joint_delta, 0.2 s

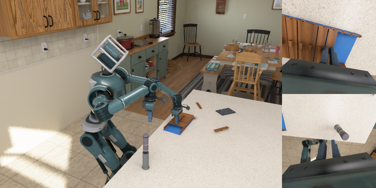R joints 121 70 -98 112 -72 106 44, 381 -328 301, 0 0 -100, 0 -100 0, 17. L joints 74 24 -85 75 -106 83 29, 544 109 45, 5 -2 -100, -38 -92 0, 7. Torso joints 344. Base. Camera 524 -1563 985, -15 91 -39, 99 16 0

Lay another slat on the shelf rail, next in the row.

L499502501501501498499515 B500500500
